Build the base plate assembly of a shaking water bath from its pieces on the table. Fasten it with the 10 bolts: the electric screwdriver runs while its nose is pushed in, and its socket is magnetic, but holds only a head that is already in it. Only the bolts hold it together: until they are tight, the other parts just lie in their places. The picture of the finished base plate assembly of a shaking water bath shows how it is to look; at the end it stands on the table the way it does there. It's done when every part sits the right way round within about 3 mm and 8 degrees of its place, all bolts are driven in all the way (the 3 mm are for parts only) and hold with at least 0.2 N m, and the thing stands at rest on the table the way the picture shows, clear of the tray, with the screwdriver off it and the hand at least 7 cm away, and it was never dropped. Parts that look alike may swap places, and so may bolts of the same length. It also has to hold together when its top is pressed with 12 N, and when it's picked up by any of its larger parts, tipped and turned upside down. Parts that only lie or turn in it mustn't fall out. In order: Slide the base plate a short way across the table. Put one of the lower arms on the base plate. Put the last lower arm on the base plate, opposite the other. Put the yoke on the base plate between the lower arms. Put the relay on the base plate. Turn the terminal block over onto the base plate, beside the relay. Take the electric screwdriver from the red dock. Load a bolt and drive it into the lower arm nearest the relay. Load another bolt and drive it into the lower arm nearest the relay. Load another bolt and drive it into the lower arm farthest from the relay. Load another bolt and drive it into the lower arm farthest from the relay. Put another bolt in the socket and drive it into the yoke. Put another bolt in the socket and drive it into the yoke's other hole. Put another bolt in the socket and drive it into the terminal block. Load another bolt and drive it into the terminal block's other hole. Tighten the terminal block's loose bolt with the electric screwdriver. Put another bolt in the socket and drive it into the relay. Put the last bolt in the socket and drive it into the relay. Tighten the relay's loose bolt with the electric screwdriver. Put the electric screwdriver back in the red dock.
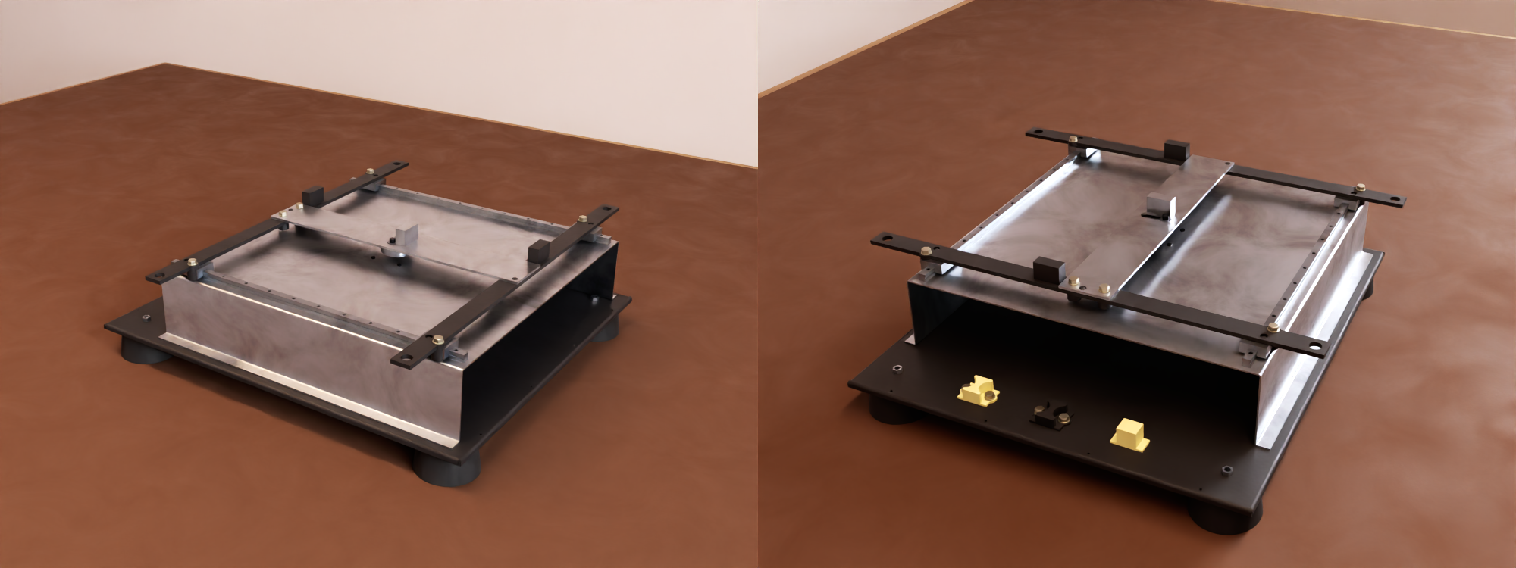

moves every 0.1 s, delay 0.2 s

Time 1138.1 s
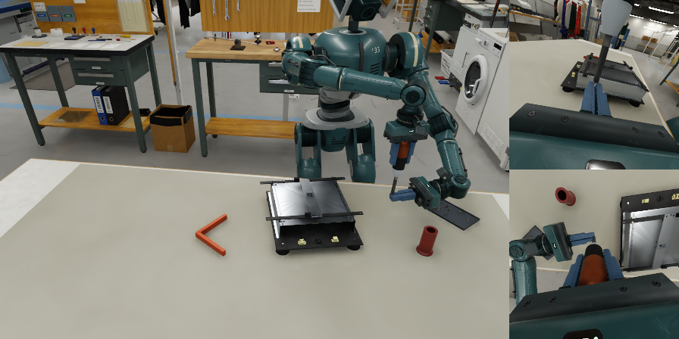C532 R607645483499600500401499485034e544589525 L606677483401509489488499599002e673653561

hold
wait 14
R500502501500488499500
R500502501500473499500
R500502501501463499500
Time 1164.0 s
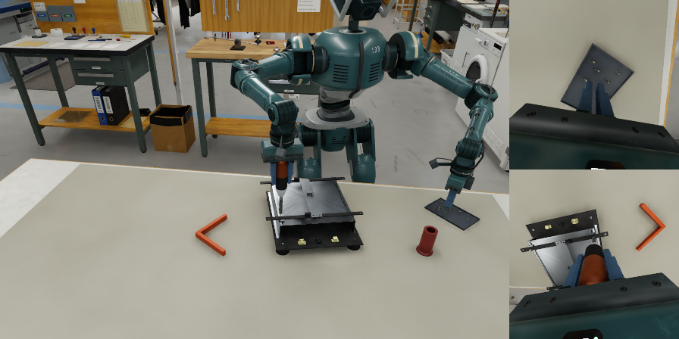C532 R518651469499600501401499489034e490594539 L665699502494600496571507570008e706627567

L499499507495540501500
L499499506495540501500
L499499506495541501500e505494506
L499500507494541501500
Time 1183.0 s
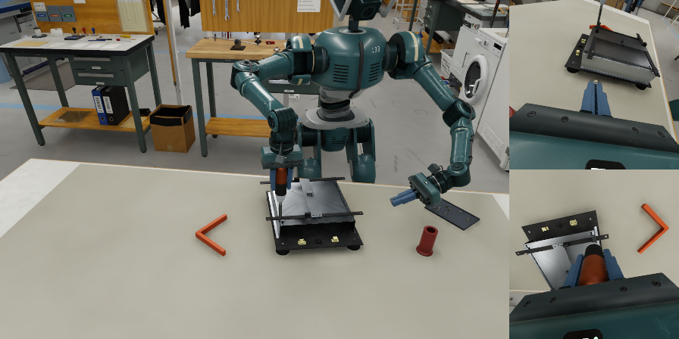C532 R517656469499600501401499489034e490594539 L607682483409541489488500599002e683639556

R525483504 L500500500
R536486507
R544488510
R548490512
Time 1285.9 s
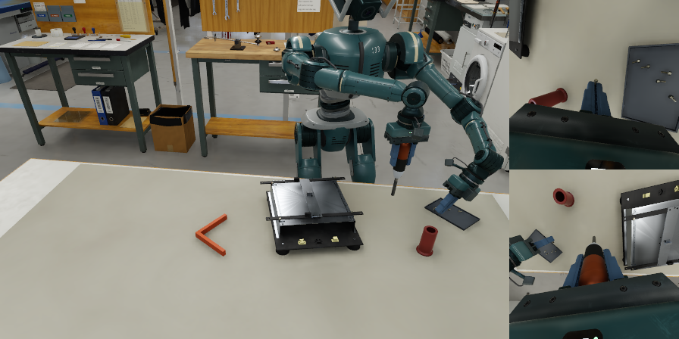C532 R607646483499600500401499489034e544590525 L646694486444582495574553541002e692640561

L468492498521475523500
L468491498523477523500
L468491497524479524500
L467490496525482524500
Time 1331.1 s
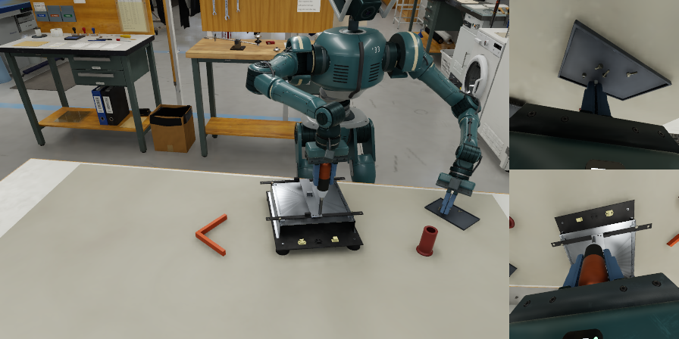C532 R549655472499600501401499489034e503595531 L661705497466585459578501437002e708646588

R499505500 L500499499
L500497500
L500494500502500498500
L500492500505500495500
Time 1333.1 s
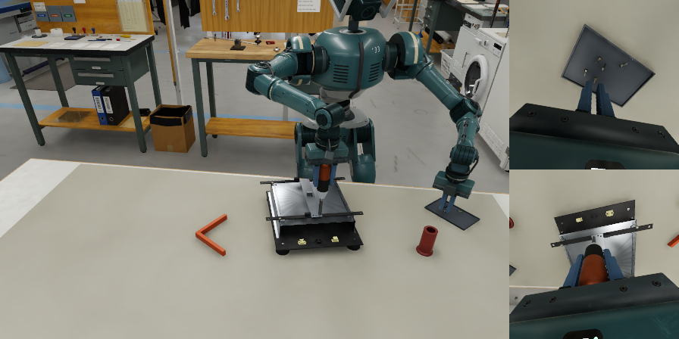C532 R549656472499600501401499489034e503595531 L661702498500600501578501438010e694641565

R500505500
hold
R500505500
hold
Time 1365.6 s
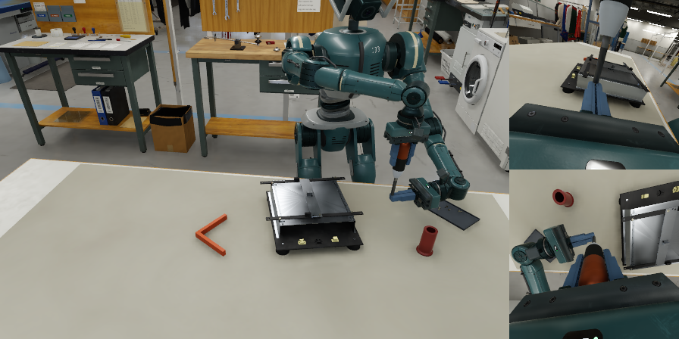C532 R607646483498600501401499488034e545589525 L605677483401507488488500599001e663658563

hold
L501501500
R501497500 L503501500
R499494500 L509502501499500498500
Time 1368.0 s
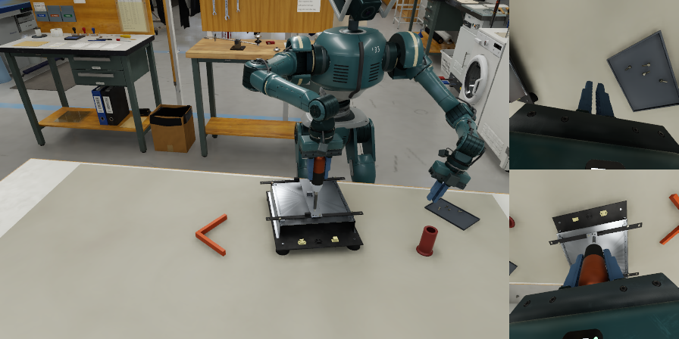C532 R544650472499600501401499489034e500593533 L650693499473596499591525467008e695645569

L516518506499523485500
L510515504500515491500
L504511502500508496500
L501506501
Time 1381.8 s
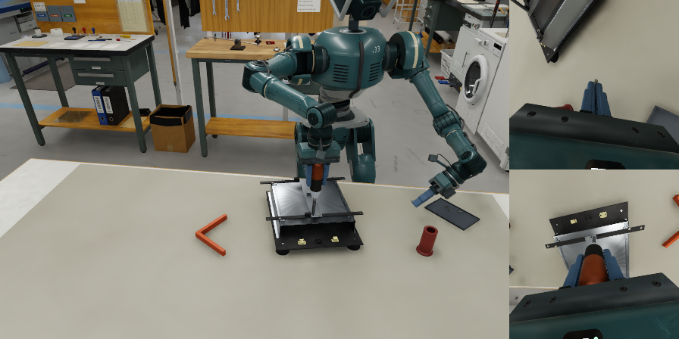C532 R544655472499600500401499489034e501594533 L628690490424565492543558569002e680655568

R499505500 L475491490528481523500
L474490490529484522500
L473489490529486522500
L473489491525489519500
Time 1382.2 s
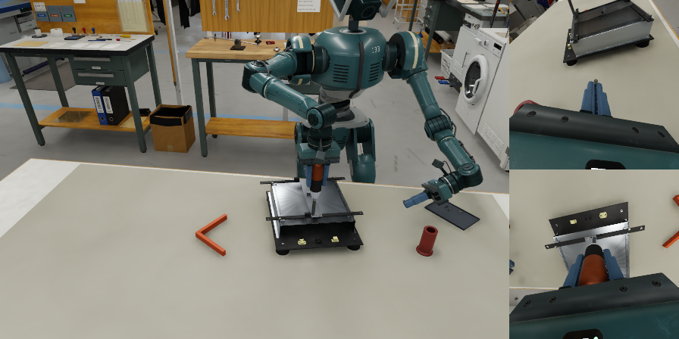C532 R543656472499600500401499489034e500594533 L617687486409540491504532595002e671657565

L475491492520492515500
L481493494513496510500
L488495496506498505500
R500505500 L495498498502499501500
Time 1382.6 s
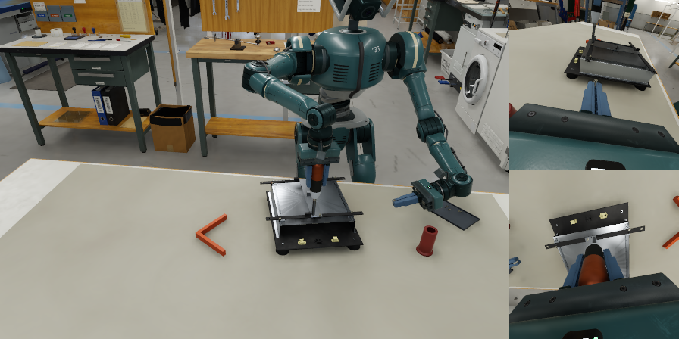C532 R543656472499600500401499489034e500594533 L607683483403522489489501599002e663657562

L498499499
L500501500500500500500
hold
hold
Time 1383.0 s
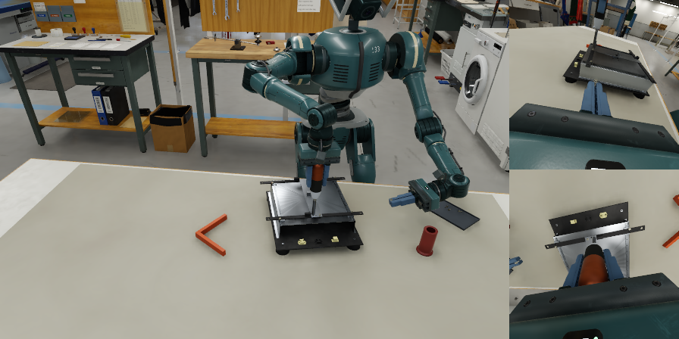C532 R544656472499600500401499489034e500594533 L606682482403521488488500599002e663657562

hold
hold
R499505501
hold
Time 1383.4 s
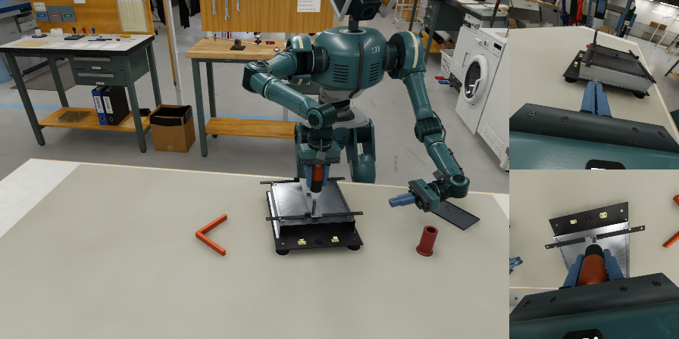C532 R544656472499600500401499489034e500594533 L606682483403521488488500599002e663657562

hold
R500505500
L500500499
hold
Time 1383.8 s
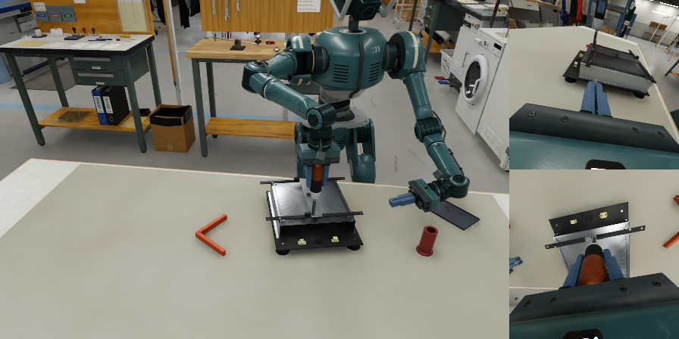C532 R543656472499600500401499489034e500594533 L606682483403521488488500599002e663657562

R499505501
hold
hold
hold
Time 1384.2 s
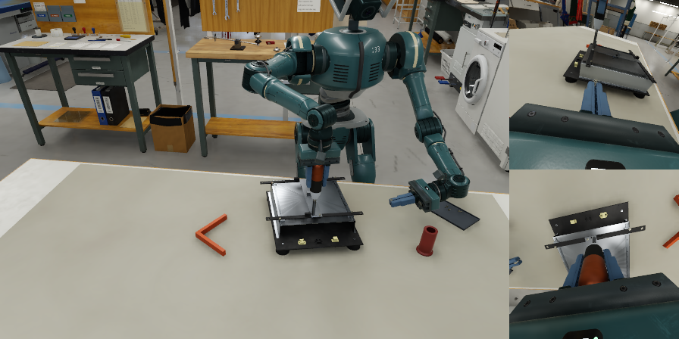C532 R543656472499600500401499489034e500594533 L606682482403521488488500599002e663657562

R499505500
hold
R499505500
hold
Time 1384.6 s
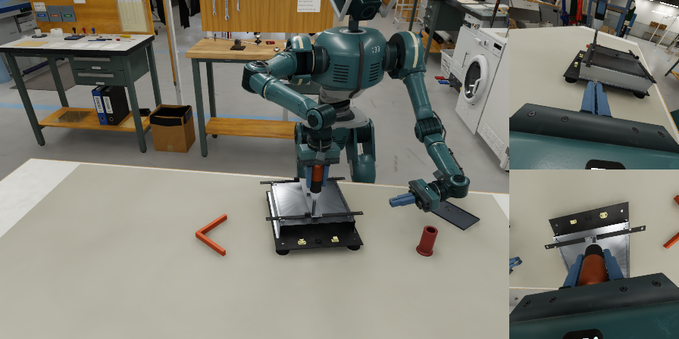C532 R543656472499600500401499489034e500594533 L606682482403521488488500599002e663657562

hold
hold
hold
hold
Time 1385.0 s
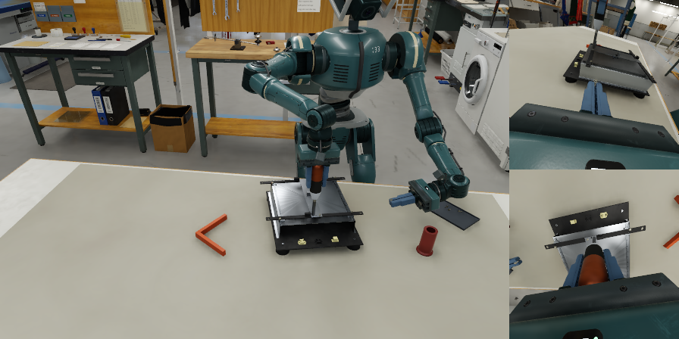C532 R543657472499600500401499489034e500594533 L606682482403521488488500599002e663657562

hold
hold
hold
R500505500
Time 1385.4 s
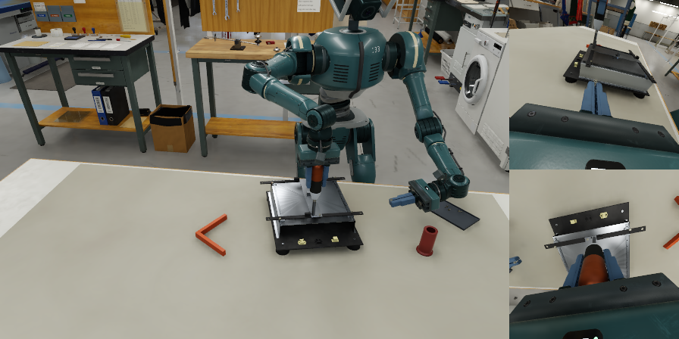C532 R543657472499600500401499489034e500594533 L606682482403521488488500599002e663657562

hold
hold
hold
hold
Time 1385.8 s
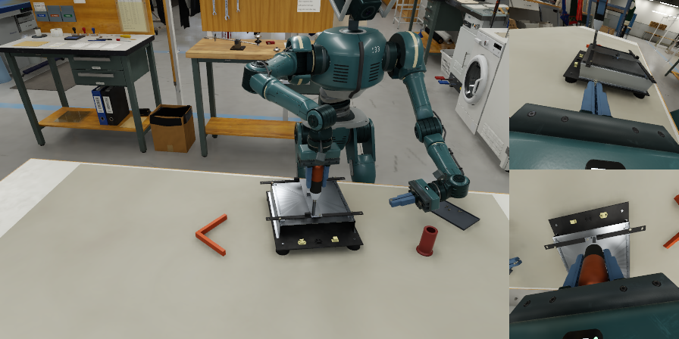C532 R543657472499600500401499489034e500594533 L606682482403521488488500599002e663657562

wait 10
R500503500
R500501500
R500497500
R500492500 L500500500
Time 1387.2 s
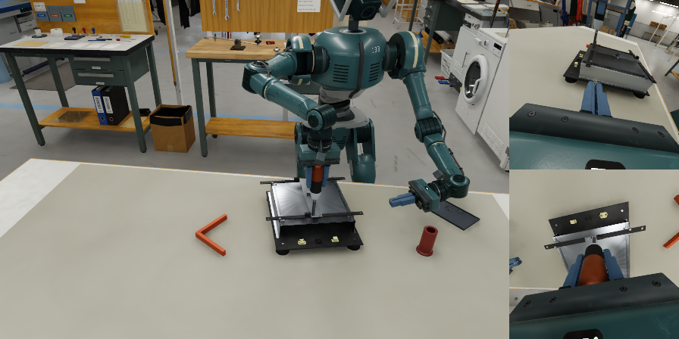C532 R544657472499600500401499489034e500594533 L606682482403521488488500599002e663657562

R502487501
R507481501
R521482504
R534484506
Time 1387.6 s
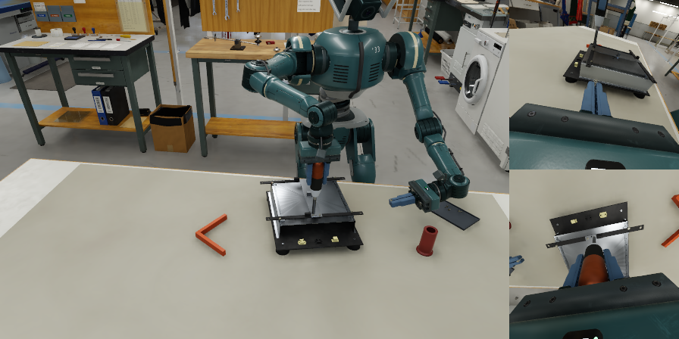C532 R545652472499600500401499489034e501592533 L606682482403521488488500599002e663657562

R547487509
R554490511
R557492512
R555492511
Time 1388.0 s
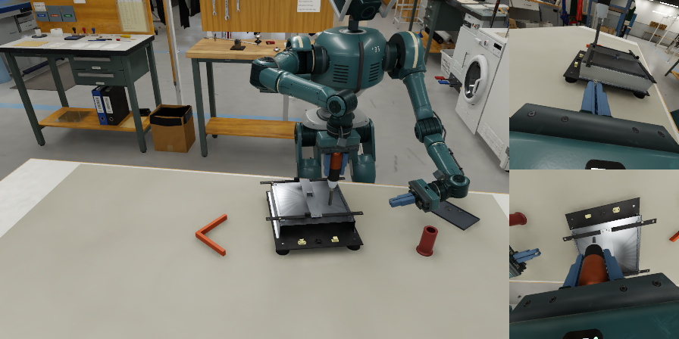C532 R562647475499600500401499489034e510590529 L606682482403521488488500599002e663657562

R555492511
R557492512
R558494512
R556498511
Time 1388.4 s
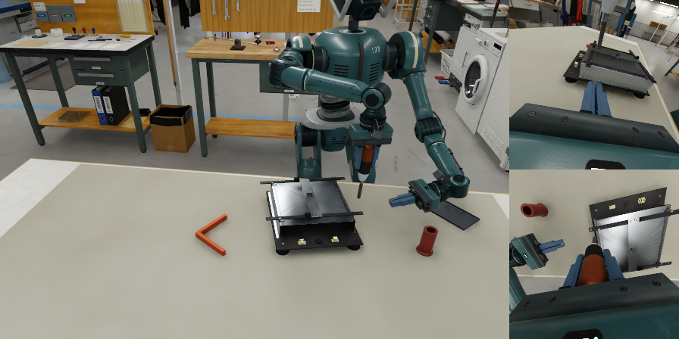C532 R582644479498600500401498489034e521589526 L606682482403521488488500599002e663657562

R546502510
R535505508
R521505504
R510505502
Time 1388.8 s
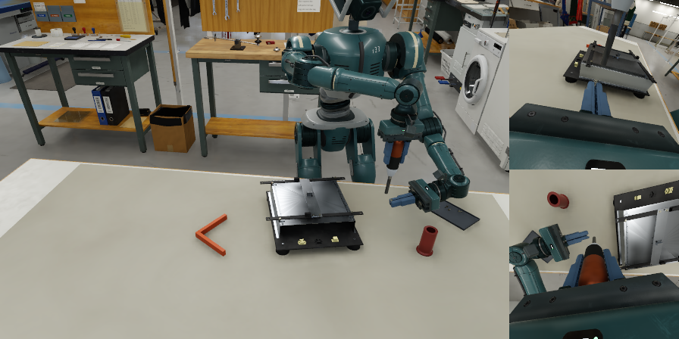C532 R605645484498600500401498489034e542589525 L606682482403521488488500599002e663657562

R503503500
hold
hold
hold
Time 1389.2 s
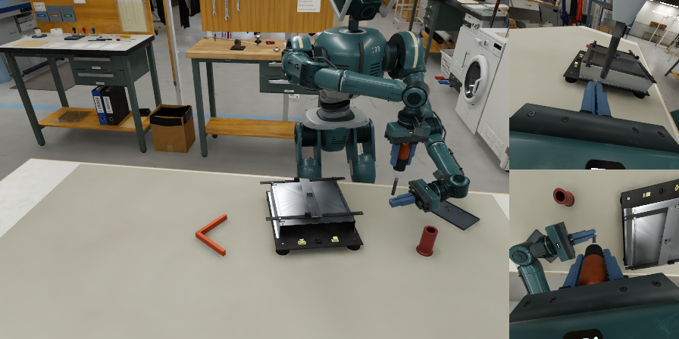C532 R608646484499600500401499489034e544590525 L606682482403521488488500599002e663657562

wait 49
L501499501500500501500
L502498502500500502500
L502496504500500503500
L502494505500500503500
L502495504499500503500
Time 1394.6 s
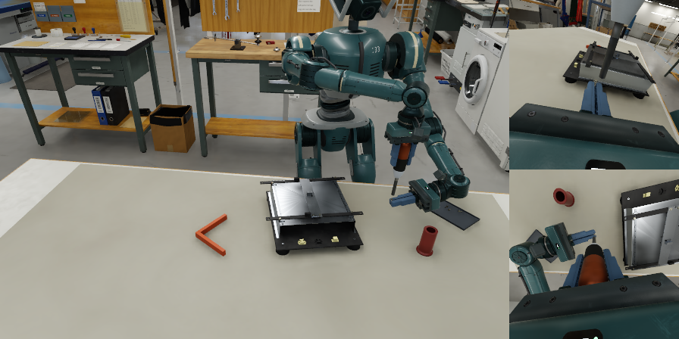C532 R608646484499600500401499489034e544590525 L606681483403519488488499599002e663658563

L501496503
L500496502500500501500
L500495500
L501497500
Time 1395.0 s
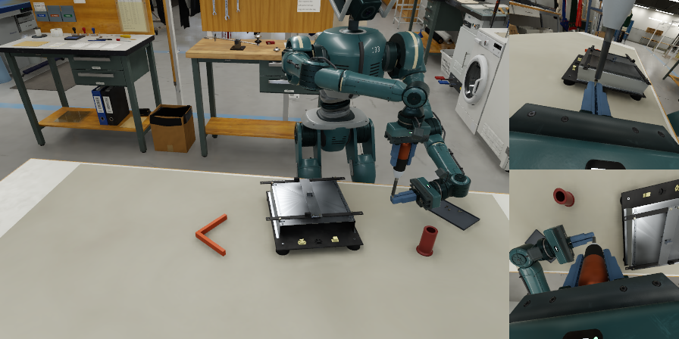C532 R608646484499600500401499489034e544590525 L607680484402516488488500599002e664659565

L501498501
L500498502
L499497502
L498497500
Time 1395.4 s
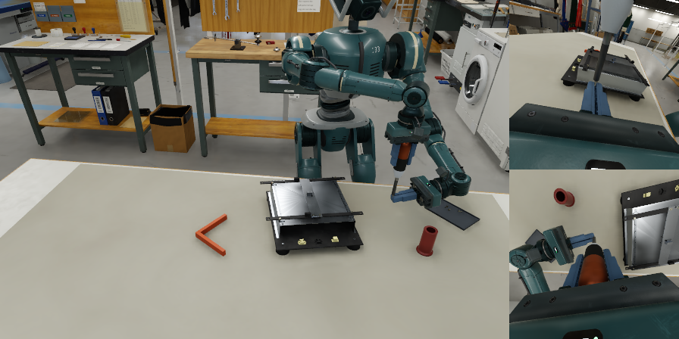C532 R608646484499600500401499489034e544590525 L607679485402516488488499599002e664659565

L499497498
L500496498
R500501501500502499500
R499501501501515500500 L500496499
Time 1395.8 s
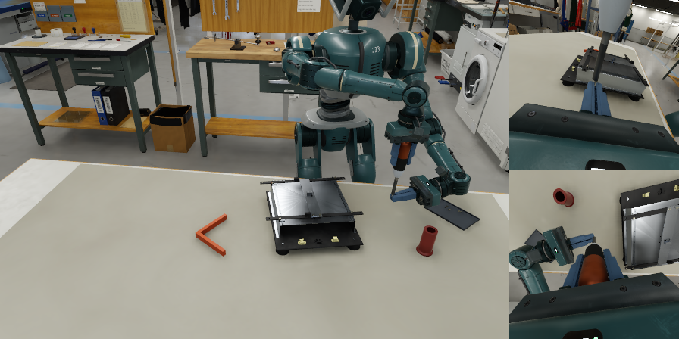C532 R608646484498600500401498489034e545590525 L607678485402516488488499599002e664659565

R499501500501529500500 L500496499500500502500
R499502500501537500500 L500497499500500503500
R499502500500540500500 L500498500499500503500
R499502500500540501500 L499498500499500503500
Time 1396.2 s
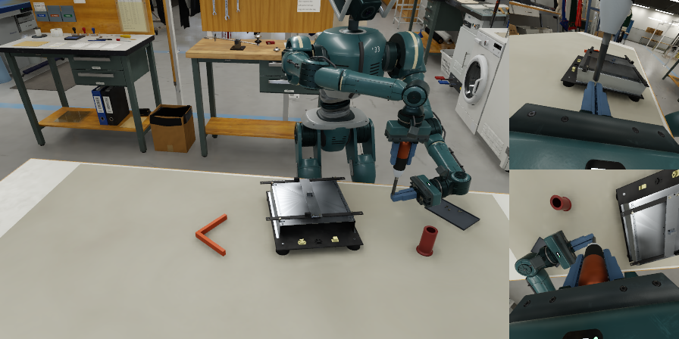C532 R608645483499600500401499516034e544589525 L607678484402515488488499599002e664659565

R499501500500539501500 L499498501500500503500
R499502500500538500500 L499498501500500503500
R499502500500533500500 L499498500500500503500
R499502500500507500500
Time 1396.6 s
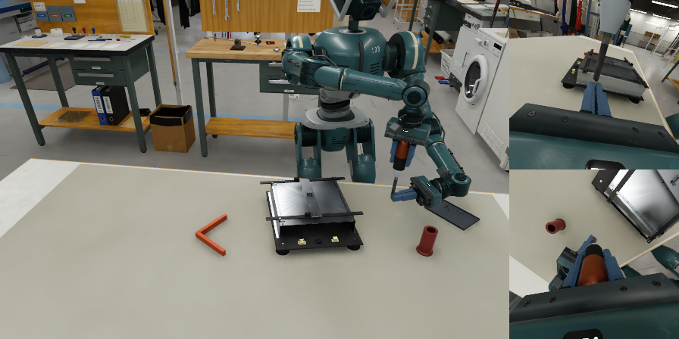C532 R607645483499600501425498566034e544588525 L607678484401512488488499599002e663659565

R499502499500478500500
R499503500500462500500
R499503500500458500500
R499503501500457500500
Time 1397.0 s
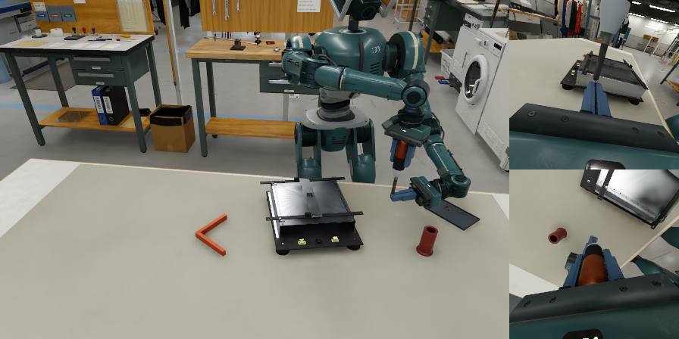C532 R607645483499600502423498564034e544589525 L607677484401510488488499599002e663659564

R498502501500457500500
R498502500500456500500
R499502500500459500500
R499503500500480500500
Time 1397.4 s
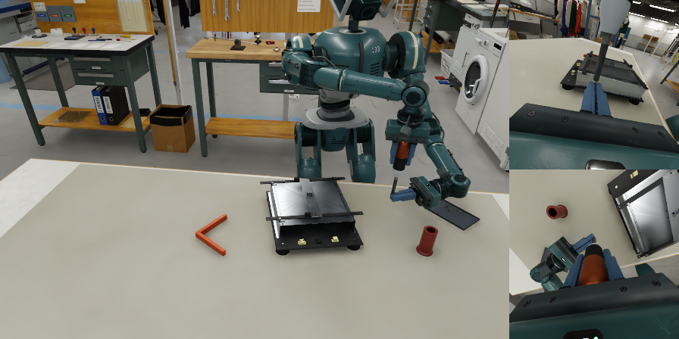C532 R607645483499600501400499509034e544590525 L606678484401511488488499599002e663659564

R499502500500501501500
R499502500500507501500
R499502500500504501500
hold
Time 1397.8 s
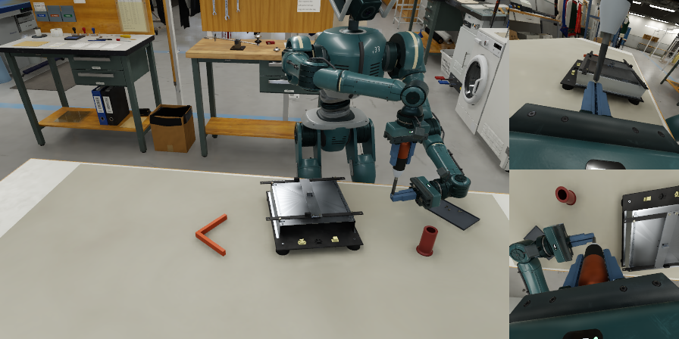C532 R607645483500600501401500487034e544590525 L607678484401511488488499599002e663659564

hold
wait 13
R499502500500496501500 L500499500
R499502500499487500500 L501501500
R499502500499483500500 L501503500
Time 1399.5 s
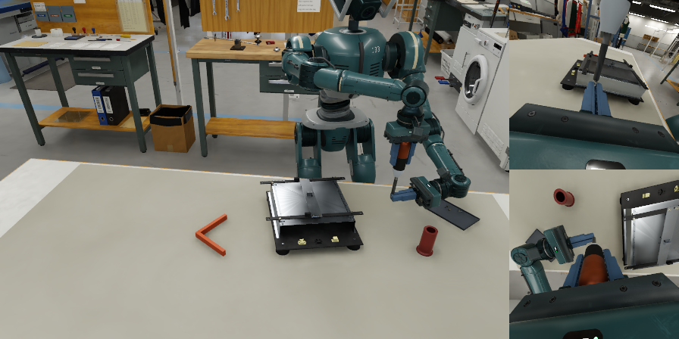C532 R607645483499600501401500488034e544590525 L607678484401511488488499599002e663659564

R499502500500489501500 L500504501
R499501500500500501500e502497501 L500504501
R500500500500512500500 L500505501
R500498500500517500500 L501506500
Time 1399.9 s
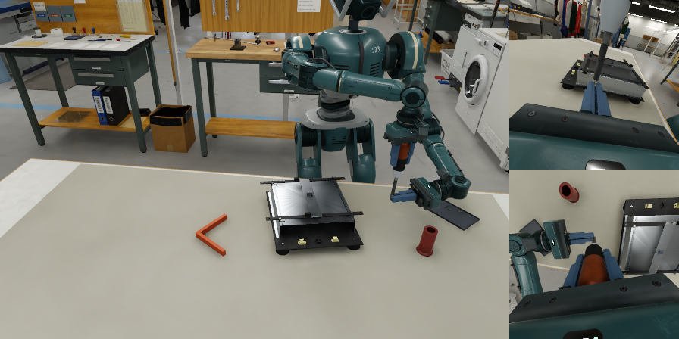C532 R607646483499600501404499472034e544590525 L607679484401510488488499599002e662659564

R500498500500512500500 L500507500
L500506499e500494496
L500505498
hold
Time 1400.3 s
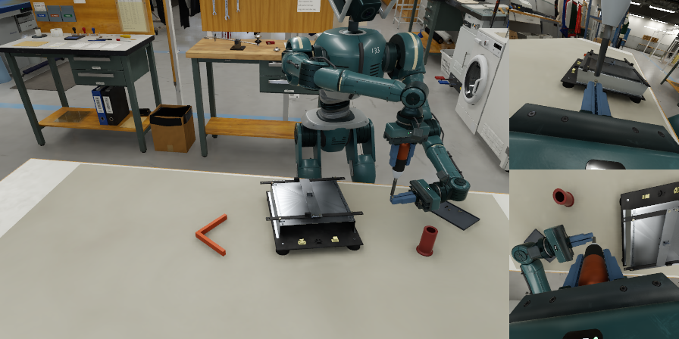C532 R607646483499600501401499489034e544590525 L607681484401510488488499599002e662659564

hold
hold
L500500500
hold
